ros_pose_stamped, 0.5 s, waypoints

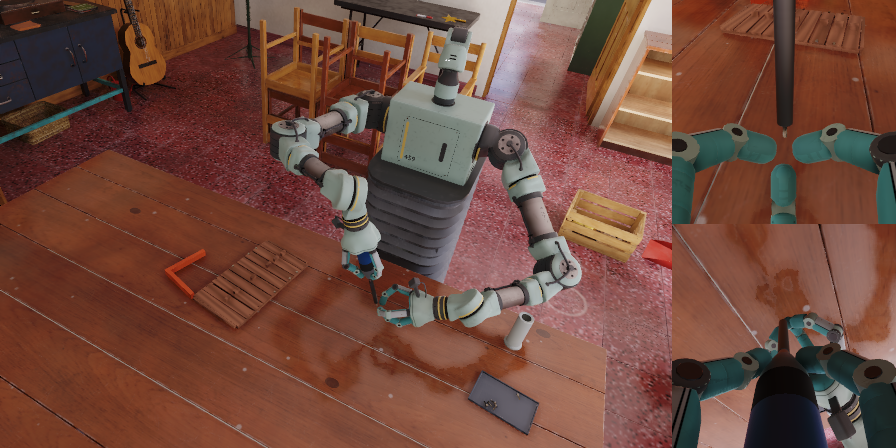R 523 16 196, -8 30 -95, -57 77 29, 21, tips 0 -18 146, 17 9 146, -17 8 146. L 515 62 71, 16 -90 -40, -82 -35 46, 14, tips 0 15 133, 13 -7 133, -13 -8 133. Base. Camera 1289 244 997, -71 -30 -64, -45 89 8
right_pose: {position: {x: 0.5232, y: 0.0162, z: 0.1956}, orientation: {x: -0.303, y: 0.940, z: 0.155, w: 0.009}}
right_gripper: {position: 0.0212}
right_thumb: {thumb_x: 0.0000, thumb_y: -0.0184, thumb_z: 0.1456}
right_index: {index_x: 0.0166, index_y: 0.0087, index_z: 0.1460}
right_middle: {middle_x: -0.0168, middle_y: 0.0080, middle_z: 0.1459}
left_pose: {position: {x: 0.5145, y: 0.0625, z: 0.0705}, orientation: {x: 0.760, y: -0.352, z: 0.314, w: 0.447}}
left_gripper: {position: 0.0143}
left_thumb: {thumb_x: 0.0000, thumb_y: 0.0155, thumb_z: 0.1329}
left_index: {index_x: 0.0130, index_y: -0.0072, index_z: 0.1328}
left_middle: {middle_x: -0.0130, middle_y: -0.0079, middle_z: 0.1327}
base: {forward: 0.0000, left: 0.0000, turn_left: 0.000}

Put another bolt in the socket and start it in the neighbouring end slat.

right_pose: {position: {x: 0.5073, y: -0.0245, z: 0.1949}, orientation: {x: -0.404, y: 0.906, z: 0.124, w: 0.019}}
right_gripper: {position: 0.0061}
right_thumb: {thumb_x: -0.0020, thumb_y: 0.0005, thumb_z: 0.1356}
right_index: {index_x: -0.0108, index_y: -0.0037, index_z: 0.1275}
right_middle: {middle_x: 0.0122, middle_y: -0.0060, middle_z: 0.1259}
left_pose: {position: {x: 0.5158, y: 0.1066, z: 0.0694}, orientation: {x: 0.854, y: -0.155, z: 0.174, w: 0.464}}
left_gripper: {position: 0.0142}
left_thumb: {thumb_x: 0.0000, thumb_y: 0.0151, thumb_z: 0.1326}
left_index: {index_x: 0.0124, index_y: -0.0072, index_z: 0.1330}
left_middle: {middle_x: -0.0126, middle_y: -0.0075, middle_z: 0.1327}
base: {forward: 0.0000, left: -0.0001, turn_left: 0.000}
